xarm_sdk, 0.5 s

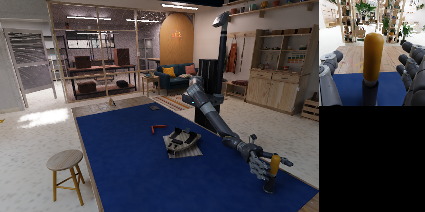R 341 879 146, 12 99 2, 99 -12 0, 128, tips 0 -78 176, 30 74 178, 0 73 178, -30 74 178. Base. Camera 1134 1188 690, -47 -82 -33, -86 50 -2
arm.set_servo_cartesian([341.3, 879.0, 145.5, -12.2, -89.1, -84.7])
arm.set_gripper_position(714)
arm.move_thumb(0.0, -78.2, 176.2)
arm.move_index(30.3, 73.9, 178.2)
arm.move_middle(0.0, 73.0, 178.0)
arm.move_ring(-30.3, 74.1, 178.1)
base.move(0.0, 0.0, 0.0)

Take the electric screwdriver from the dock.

arm.set_servo_cartesian([337.5, 860.1, 144.1, 1.5, -88.5, -98.4])
arm.set_gripper_position(525)
arm.move_thumb(0.0, -64.1, 176.3)
arm.move_index(30.3, 51.3, 178.2)
arm.move_middle(0.0, 50.2, 177.9)
arm.move_ring(-30.3, 51.5, 178.1)
